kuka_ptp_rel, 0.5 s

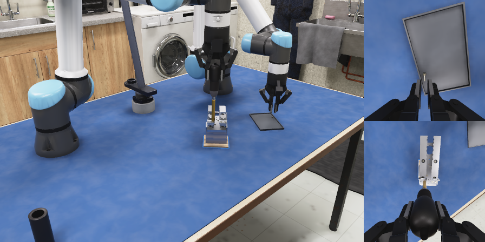R joints 32 7 93 99 88 -103, 438 -19 274, -4 3 -100, 71 71 -1, 35. L joints -8 1 138 139 90 122, 440 341 52, 0 0 -100, -76 -65 0, 10. Camera 1119 -760 592, -68 59 -44, 66 75 -1

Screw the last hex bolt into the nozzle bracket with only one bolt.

R: GRIP(0.0)
L: PTP_REL {A1 0.00, A2 0.24, A3 0.10, A4 0.33, A5 0.00, A6 0.25}
